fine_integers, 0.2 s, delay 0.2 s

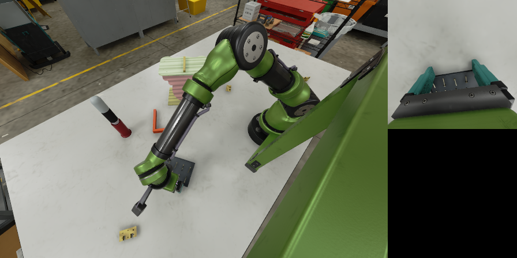R 147 472 774, 0 1 -100, 89 46 0, 90. Camera 28 452 1291, 36 -36 -86, -71 -71 0
14746,47204,77448,-16335,-26728,-177,9021

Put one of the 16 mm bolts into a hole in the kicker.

15989,43617,77373,-14328,-27955,30,9028
